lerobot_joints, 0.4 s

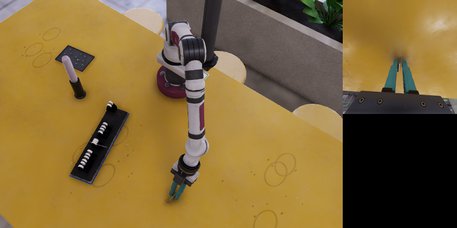R joints -46 49 99 -57 26 85, 395 296 780, 41 -1 -91, 1 100 -1, 13. Camera 673 495 1875, -41 -32 -85, -62 79 0
{"j1.pos": -45.5, "j2.pos": 49.1, "j3.pos": 99.0, "j4.pos": -57.1, "j5.pos": 25.9, "j6.pos": 84.8, "grip.pos": 16}

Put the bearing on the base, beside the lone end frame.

{"j1.pos": -45.4, "j2.pos": 48.6, "j3.pos": 99.3, "j4.pos": -56.9, "j5.pos": 25.8, "j6.pos": 84.2, "grip.pos": 0}
